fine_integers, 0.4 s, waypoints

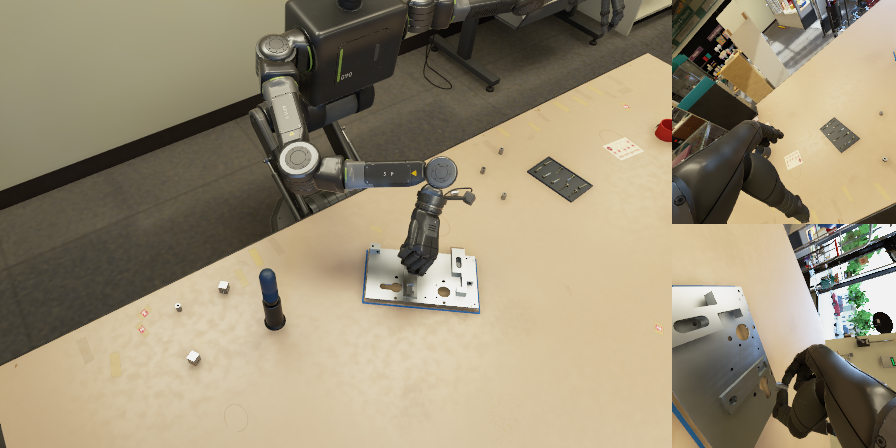R 619 -221 75, -21 -47 -86, 92 -39 -1, 1, tips 18 34 106, 19 56 108, 7 43 68, -10 41 61, -22 40 55. L 415 469 367, 0 0 -100, -100 0 0, 96, tips 15 12 123, 21 -106 124, 4 -106 125, -13 -107 122, -28 -104 102. Base. Camera 1122 -729 1057, -54 35 -77, 54 84 0
61907,-22129,7521,23145,15375,-6487,61,1780,3408,10644,1858,5600,10794,652,4339,6835,-1010,4101,6098,-2164,4022,5483,41535,46936,36730,22191,-22198,-24,9600,1505,1199,12309,2111,-10566,12424,396,-10619,12530,-1255,-10691,12154,-2814,-10438,10221,0,0,0

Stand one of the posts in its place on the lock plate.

67114,-17754,5521,20575,15508,-8009,105,1805,3677,10536,1942,5374,10626,648,4346,6834,-1017,4064,6160,-2142,4021,5466,41545,46874,36753,22190,-22192,-9,9600,1504,1198,12309,2111,-10566,12424,396,-10619,12530,-1256,-10691,12154,-2815,-10438,10222,-2,-30,-4
